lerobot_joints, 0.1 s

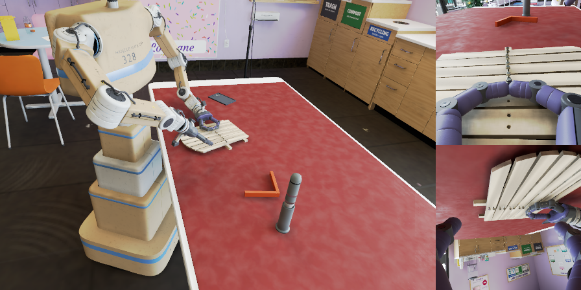R joints 71 40 -107 105 -15 -8 -9, 392 -58 107, 24 72 -65, -87 45 18, 110, tips 0 -64 146, 0 63 147. L joints 16 37 -77 78 28 17 131, 409 135 27, 72 -67 -18, -68 -73 0, 0, tips 0 8 129, 0 -6 130. Torso joints 528. Base. Camera 693 -1058 758, -18 81 -56, 97 25 6
{"right_j1.pos": 70.9, "right_j2.pos": 39.8, "right_j3.pos": -106.9, "right_j4.pos": 105.3, "right_j5.pos": -14.9, "right_j6.pos": -7.8, "right_j7.pos": -8.9, "right_grip.pos": 87, "right_thumb_x.pos": 0.0, "right_thumb_y.pos": -63.6, "right_thumb_z.pos": 146.1, "right_index_x.pos": 0.0, "right_index_y.pos": 62.9, "right_index_z.pos": 146.6, "left_j1.pos": 16.5, "left_j2.pos": 36.9, "left_j3.pos": -76.9, "left_j4.pos": 78.4, "left_j5.pos": 28.4, "left_j6.pos": 16.8, "left_j7.pos": 131.4, "left_grip.pos": 0, "left_thumb_x.pos": 0.0, "left_thumb_y.pos": 7.8, "left_thumb_z.pos": 129.3, "left_index_x.pos": 0.0, "left_index_y.pos": -5.9, "left_index_z.pos": 129.6, "t1.pos": 528.5, "forward.pos": 0.0, "left.pos": 0.0, "turn_left.pos": 0.0}

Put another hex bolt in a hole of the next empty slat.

{"right_j1.pos": 70.9, "right_j2.pos": 39.8, "right_j3.pos": -106.9, "right_j4.pos": 105.3, "right_j5.pos": -14.9, "right_j6.pos": -7.8, "right_j7.pos": -8.9, "right_grip.pos": 87, "right_thumb_x.pos": 0.0, "right_thumb_y.pos": -64.0, "right_thumb_z.pos": 145.9, "right_index_x.pos": 0.0, "right_index_y.pos": 62.6, "right_index_z.pos": 146.5, "left_j1.pos": 16.5, "left_j2.pos": 36.9, "left_j3.pos": -76.8, "left_j4.pos": 78.4, "left_j5.pos": 28.4, "left_j6.pos": 16.8, "left_j7.pos": 131.4, "left_grip.pos": 4, "left_thumb_x.pos": 0.0, "left_thumb_y.pos": 10.9, "left_thumb_z.pos": 129.3, "left_index_x.pos": 0.0, "left_index_y.pos": -11.0, "left_index_z.pos": 129.6, "t1.pos": 528.5, "forward.pos": -0.1, "left.pos": 0.2, "turn_left.pos": 0.0}
